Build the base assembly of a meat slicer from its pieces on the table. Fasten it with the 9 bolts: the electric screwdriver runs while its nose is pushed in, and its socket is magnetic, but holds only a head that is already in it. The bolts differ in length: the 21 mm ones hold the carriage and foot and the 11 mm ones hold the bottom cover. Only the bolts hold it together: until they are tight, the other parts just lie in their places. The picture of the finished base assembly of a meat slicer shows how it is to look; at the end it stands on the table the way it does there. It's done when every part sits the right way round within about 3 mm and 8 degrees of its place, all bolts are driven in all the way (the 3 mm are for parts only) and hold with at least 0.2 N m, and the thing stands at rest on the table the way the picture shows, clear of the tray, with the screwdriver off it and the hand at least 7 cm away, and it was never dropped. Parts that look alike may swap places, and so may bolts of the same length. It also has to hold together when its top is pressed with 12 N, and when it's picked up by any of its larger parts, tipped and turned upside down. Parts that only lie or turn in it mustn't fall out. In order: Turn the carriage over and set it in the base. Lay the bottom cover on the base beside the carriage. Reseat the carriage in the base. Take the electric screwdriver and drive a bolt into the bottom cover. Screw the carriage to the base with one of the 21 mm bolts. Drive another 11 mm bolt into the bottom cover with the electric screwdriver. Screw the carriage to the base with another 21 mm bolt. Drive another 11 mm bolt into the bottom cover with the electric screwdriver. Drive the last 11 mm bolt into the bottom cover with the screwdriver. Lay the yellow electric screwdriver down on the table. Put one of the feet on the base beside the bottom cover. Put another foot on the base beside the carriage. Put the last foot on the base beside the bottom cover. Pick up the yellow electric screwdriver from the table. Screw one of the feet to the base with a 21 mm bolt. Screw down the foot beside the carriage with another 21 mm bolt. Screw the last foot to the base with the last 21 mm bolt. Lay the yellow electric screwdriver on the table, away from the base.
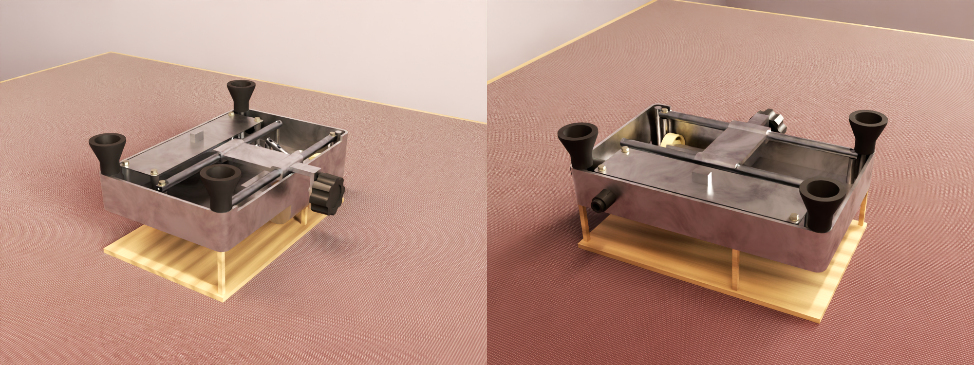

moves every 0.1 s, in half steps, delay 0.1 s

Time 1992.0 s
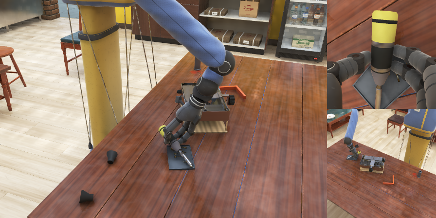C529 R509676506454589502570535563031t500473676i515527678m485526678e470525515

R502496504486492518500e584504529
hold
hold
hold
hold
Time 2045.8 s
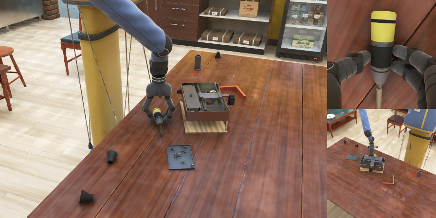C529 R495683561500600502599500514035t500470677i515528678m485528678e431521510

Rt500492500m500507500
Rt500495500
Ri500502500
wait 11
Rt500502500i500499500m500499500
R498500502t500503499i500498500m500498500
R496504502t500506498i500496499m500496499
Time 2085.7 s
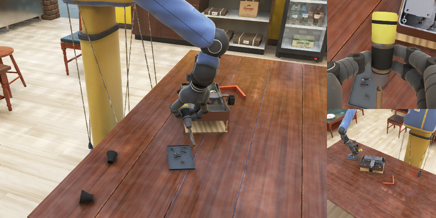C529 R522652516486587548597503522030t500474676i515527678m485527678e449512509

R502454512520530484500
R502456514520530484500
R504458518520532484500
R504462518518532484500
R504464518518530486500
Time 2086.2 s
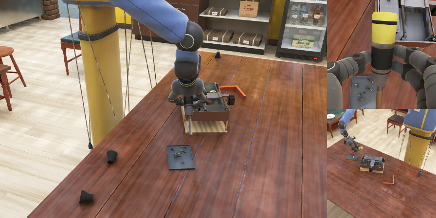C529 R524641520513577562599488494030t500474676i515527678m485527678e427511508

R504464518520530484500
R506464520520530484500
R502466520520532484500
R502466520518532484500
R500468518518532484500
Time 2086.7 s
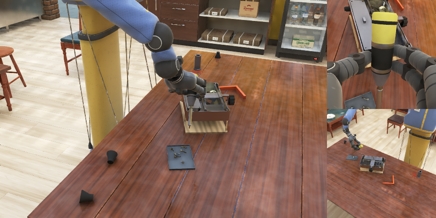C529 R527632525540563567591480465030t500474676i515527678m485527678e407509510

R502468520520532482500
R502472520520530482500
R504472520518530484500
R506472520518532484500
R504474520520532482500
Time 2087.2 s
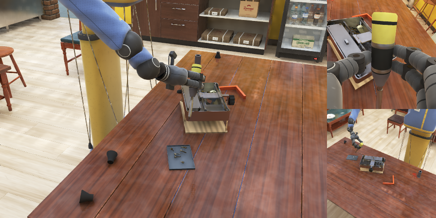C529 R529625529564546561575477438030t500474676i515527678m485527678e394505513

R504478518520532482500
R504480518518532484500
R506480520518532484500
R504482524520530484500
R506484524520530482500
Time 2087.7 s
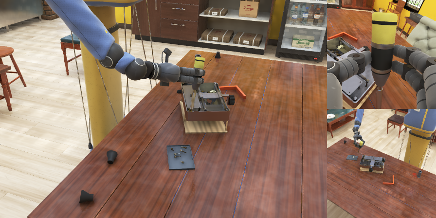C529 R531619533585527546551480417030t500474676i515527678m485527678e390505514

R506488524518532482500
R506492524518532484500
R504496524520530484500
R504498522518530484500e544556496
R506500522516528484500
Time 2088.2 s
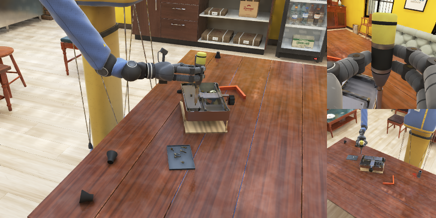C529 R533617537597508523524490403030t500474676i515527678m485527678e395513514

R506506522514522488500
R502518526510516492500
R502524524
R500526520
R500516512500502498500
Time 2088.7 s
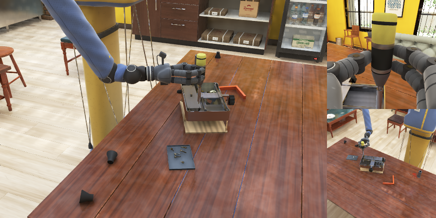C529 R535620542600498507507499400030t500474676i515527678m485527678e404526513

R498506508
hold
hold
hold
hold
hold
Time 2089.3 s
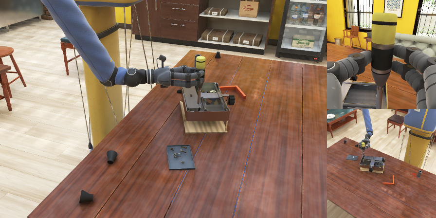C529 R535623544600497506506499400030t500474676i515527678m485527678e406529514

hold
hold
hold
hold
hold
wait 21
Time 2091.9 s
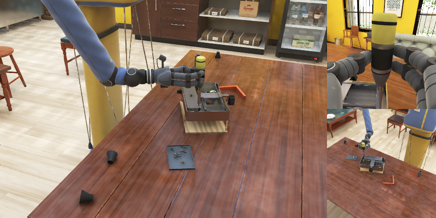C529 R535623544600497506506499400030t500474676i515527678m485527678e406529514

hold
hold
hold
Rm500483494
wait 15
R504498510500500502500
R512502520500500504500
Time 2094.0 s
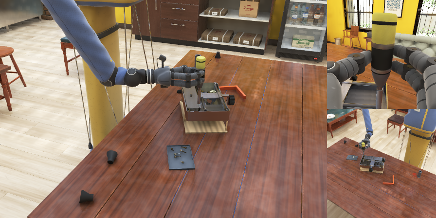C529 R535623544600497506506499400030t500474676i515527678m485527678e406529514

R512506520
R506508512
hold
R500498502
hold
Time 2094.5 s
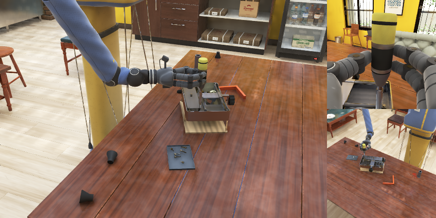C529 R537626546600499506506500400030t500474676i515527678m485527678e408531514

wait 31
R498496502
R496496504
R496496504
hold
hold
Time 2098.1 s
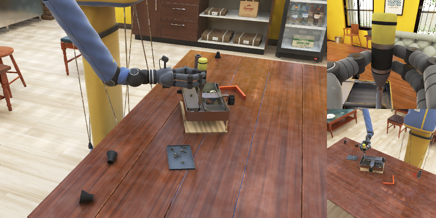C529 R537626546600499506506500400030t500474676i515527678m485527678e408531514

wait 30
R498500502
R498504502
hold
R500498504
hold
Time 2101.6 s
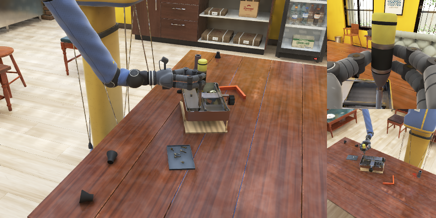C529 R537627546600499506506500400030t500474676i515527678m485527678e408532514

hold
hold
hold
hold
hold
R498496502
R496496502
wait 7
R498498502
R498500502
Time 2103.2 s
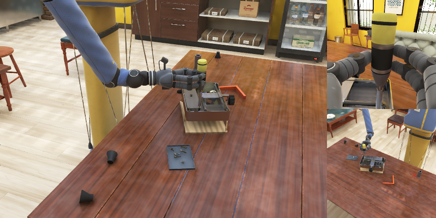C529 R536627546600499506506500400030t500474676i515527678m485527678e408532514

R498504504
R498504504
R498496502
Rt500520493
hold
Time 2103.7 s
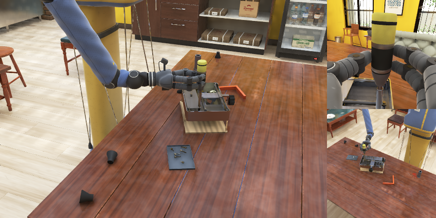C529 R536628546600499506506500400030t500474676i515527678m485527678e408532514

hold
hold
hold
hold
hold
hold
hold
hold
hold
hold
hold
hold
hold
hold
hold
hold
hold
hold
hold
hold
hold
hold
hold
hold
hold
hold
hold
hold
hold
hold
hold
hold
hold
hold
hold
hold
Rt500521492
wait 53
R500502504
R500506504
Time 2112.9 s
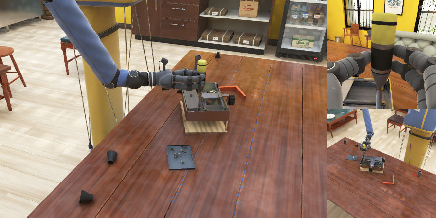C529 R536628546600499506506500400030t500473677i515527678m485527678e408532514

R500506504
hold
hold
hold
hold
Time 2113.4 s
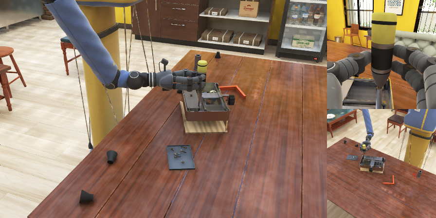C529 R537628546600499506506500400030t500473677i515527678m485527678e409533514

hold
R498498504
R498494504
hold
hold
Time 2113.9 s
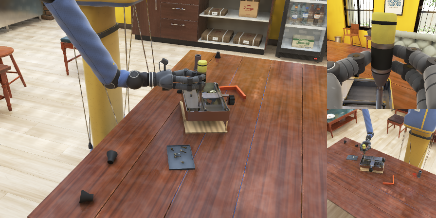C529 R536628546600499506506500400030t500473677i515527678m485527678e409533514

hold
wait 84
R498500502
R498504502
R498506502
hold
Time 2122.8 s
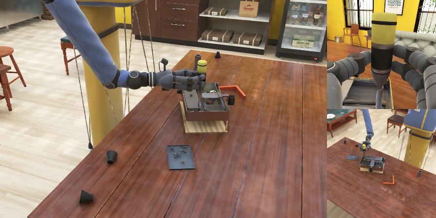C529 R536628546600499506506500400030t500473677i515527678m485527678e409533514

hold
hold
hold
hold
R498498502
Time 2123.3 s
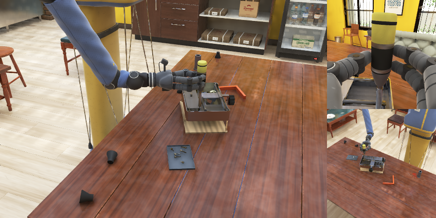C529 R536629546600498506506500400030t500473677i515527678m485527678e409533514

R496496502
R496496502
hold
hold
hold
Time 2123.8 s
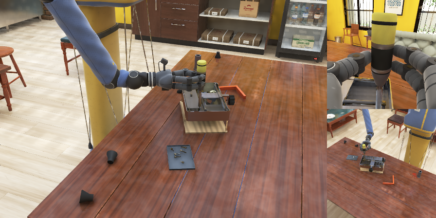C529 R536628546600499506506500400030t500473677i515527678m485527678e408533514

hold
hold
Ri500484495
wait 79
R500498502
R500494502
R498492502
hold
hold
hold
hold
hold
hold
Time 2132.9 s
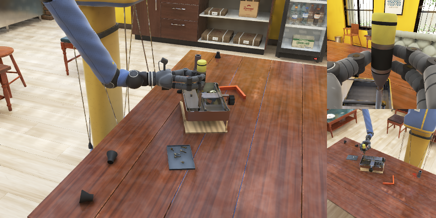C529 R536627546600499506506500400030t500473677i515527678m485527678e408532514

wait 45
R498494502
R496494502
hold
R496496502
R496496502
hold
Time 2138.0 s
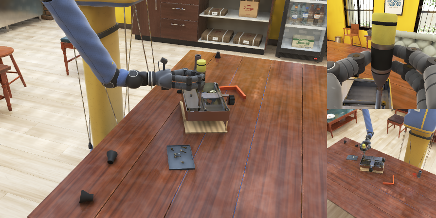C529 R536627546600499506506500400030t500473677i515527678m485527678e408532514

hold
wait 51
R498496504
R496496504
hold
R494496502
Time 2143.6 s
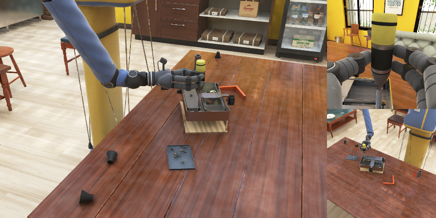C529 R535627546600499506506500400030t500473677i515527678m485527678e408532514

hold
Rt500522491
hold
hold
hold
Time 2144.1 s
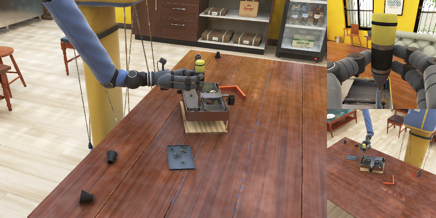C529 R535627546600499506506500400030t500474676i515527678m485527678e407532514

hold
hold
Rt500521492
hold
Ri500484496
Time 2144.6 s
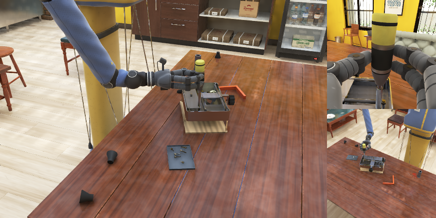C529 R535627546600499506506500400030t500474676i515527678m485527678e407532514

hold
hold
hold
hold
hold
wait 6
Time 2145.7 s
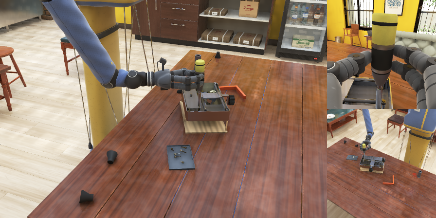C529 R535627546600499506506500400030t500474676i515527678m485527678e407532514

hold
hold
hold
hold
hold
hold
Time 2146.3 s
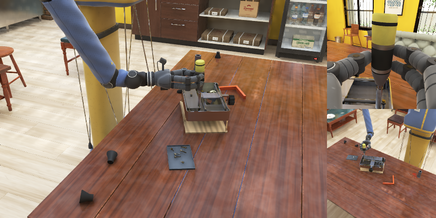C529 R535627546600499506506500400030t500474676i515527678m485527678e407532514

hold
Ri500484495
hold
hold
hold
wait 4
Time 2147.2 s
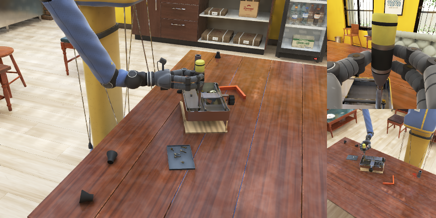C529 R535627546600499506506500400030t500474676i515527678m485527678e407532514

hold
hold
hold
Rm500482494
hold
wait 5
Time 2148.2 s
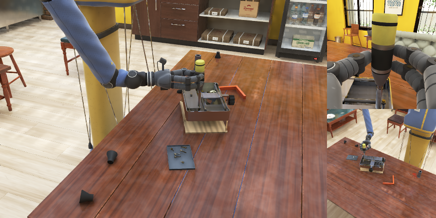C529 R535627546600499506506500400030t500474676i515527678m485527678e407532514

hold
hold
hold
hold
hold
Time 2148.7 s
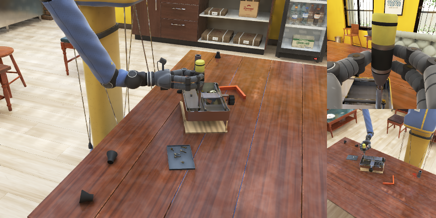C529 R535627546600499506506500400030t500474676i515527678m485527678e407532514

hold
hold
R496496502
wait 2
R498494504
hold
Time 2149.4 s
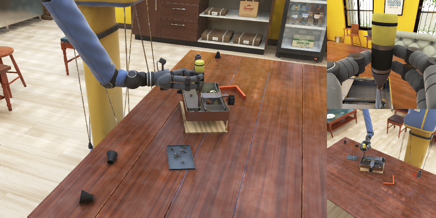C529 R534628546600499506506500400030t500474676i515527678m485527678e407532514

hold
R498496502
hold
hold
hold
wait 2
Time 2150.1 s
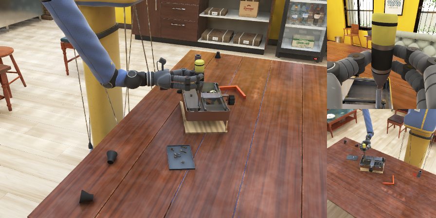C529 R534627546600499506506500400030t500474676i515527678m485527678e407532514

hold
hold
hold
hold
hold
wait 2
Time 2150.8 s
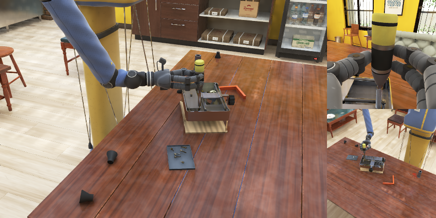C529 R534627546600499506506500400030t500474676i515527678m485527678e407532514

hold
hold
hold
hold
hold
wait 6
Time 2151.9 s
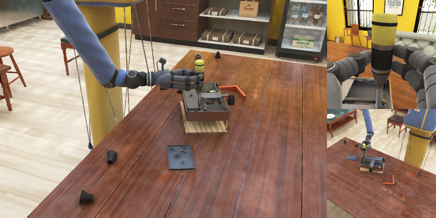C529 R534627546600499506506500400030t500474676i515527678m485527678e407532514

hold
hold
hold
hold
hold
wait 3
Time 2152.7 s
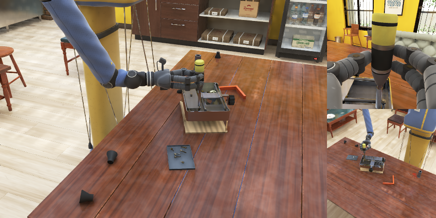C529 R534627546600499506506500400030t500474676i515527678m485527678e407532514

hold
hold
hold
hold
hold
hold
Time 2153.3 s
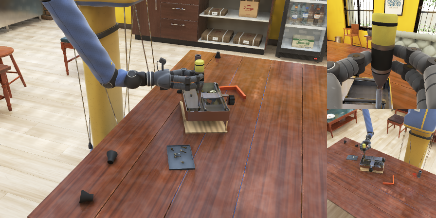C529 R534627546600499506506500400030t500474676i515527678m485527678e407532514

hold
hold
hold
hold
hold
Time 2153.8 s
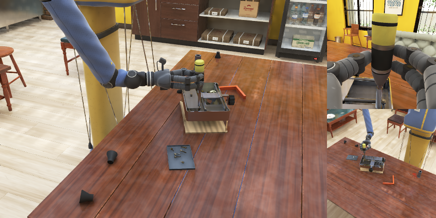C529 R534627546600499506506500400030t500474676i515527678m485527678e407532514

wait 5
Ri500484496
R500496504498500502500
R502496504498500504500
R504494504498500506500
R506494504498500508500
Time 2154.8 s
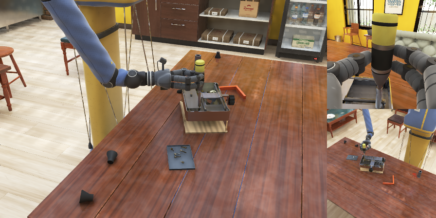C529 R535628546600500506506499400031t500474676i515527678m485527678e407531514

R506494504
R506494504500500506500m500482493
R506494504498500508500
R504494504498500508500
R504494506498500506500
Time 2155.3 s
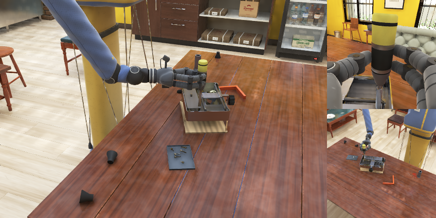C529 R537627546600505506506499400030t500474676i515527678m485527678e406528514

R504494504498500506500e504486498
R506496504498498508500
R506496504498498508500
R502498504
hold
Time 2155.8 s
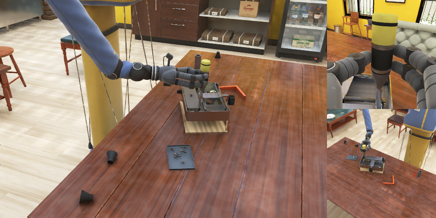C529 R539628547599511506507498400030t500474676i515527678m485527678e405524513

hold
hold
hold
hold
Ri500484495
hold
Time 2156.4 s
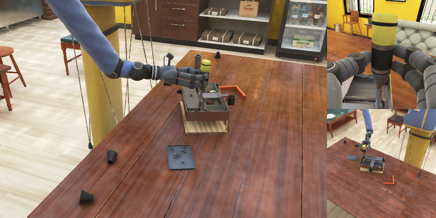C529 R539627547599512506507498400030t500474676i515527678m485527678e405524513

hold
hold
hold
hold
hold
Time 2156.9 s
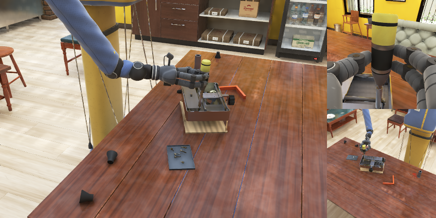C529 R539627547599512506507498400030t500474676i515527678m485527678e405524513

hold
hold
hold
hold
hold
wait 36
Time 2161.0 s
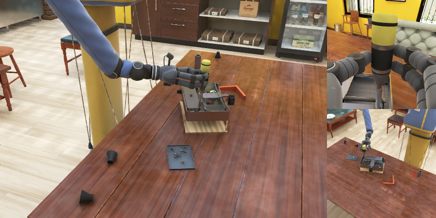C529 R539627547599512506507498400030t500474676i515527678m485527678e405524513

hold
R500498502
hold
R498498504
hold
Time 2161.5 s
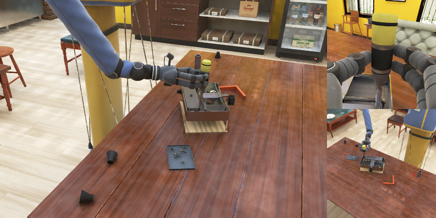C529 R539628547599512506507498400030t500474676i515527678m485527678e405524513

hold
hold
hold
hold
hold
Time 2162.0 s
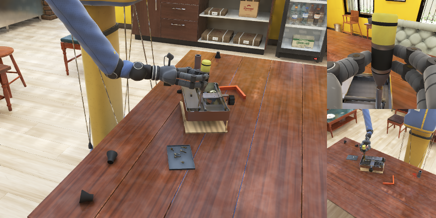C529 R539628547599512506507498400030t500474676i515527678m485527678e405524513

hold
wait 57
R496496502
R494496502500500498500
R492496500502500496500
R492496500502500494500
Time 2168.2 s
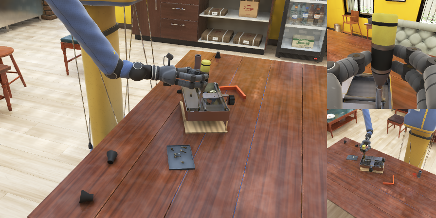C529 R539628547599511506507498400030t500474676i515527678m485527678e405524513

R492496500
R492496502500502496500
R492496500500502494500
R492498502502500494500
R494498502
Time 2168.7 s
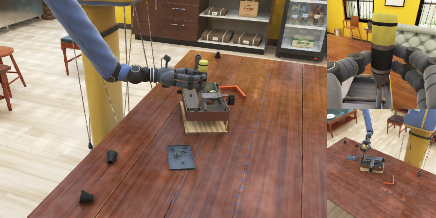C529 R537628546600506506506499400030t500474676i515527678m485527678e406527514

hold
hold
hold
hold
R498496502
